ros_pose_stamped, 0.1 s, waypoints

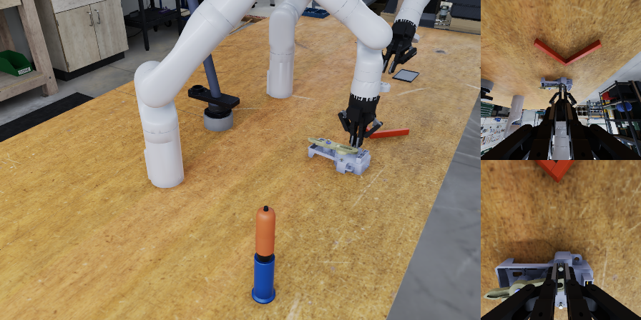R 462 48 65, 0 -1 -100, 100 -10 0, 8. L 452 311 199, 0 -76 -65, 100 0 0, 14. Camera 752 -1003 692, -46 69 -56, 84 55 -1
right_pose: {position: {x: 0.4617, y: 0.0476, z: 0.0651}, orientation: {x: 0.741, y: 0.671, z: -0.004, w: 0.003}}
right_gripper: {position: 0.0084}
left_pose: {position: {x: 0.4523, y: 0.3114, z: 0.1992}, orientation: {x: 0.642, y: 0.643, z: -0.295, w: 0.295}}
left_gripper: {position: 0.0140}

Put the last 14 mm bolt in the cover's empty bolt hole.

right_pose: {position: {x: 0.4617, y: 0.0476, z: 0.0609}, orientation: {x: 0.741, y: 0.672, z: -0.005, w: 0.005}}
right_gripper: {position: 0.0000}
left_pose: {position: {x: 0.4521, y: 0.3114, z: 0.1992}, orientation: {x: 0.642, y: 0.642, z: -0.297, w: 0.295}}
left_gripper: {position: 0.0134}
